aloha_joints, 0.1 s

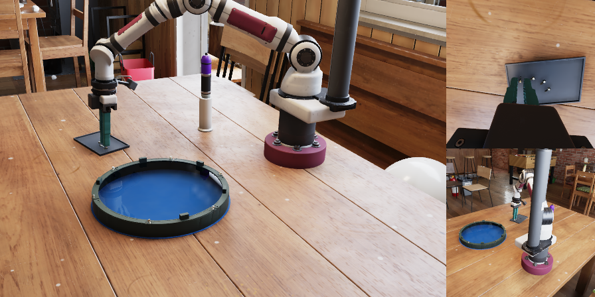R joints 29 59 68 -13 59 -51, 463 -252 31, 6 0 -100, 8 -100 0, 10. Camera 787 1018 585, -44 -80 -41, -88 47 3
[0.514, 1.034, 1.183, -0.226, 1.022, -0.895, 0.13]

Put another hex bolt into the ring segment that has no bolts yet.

[0.520, 1.023, 1.212, -0.218, 1.000, -0.898, 0.11]
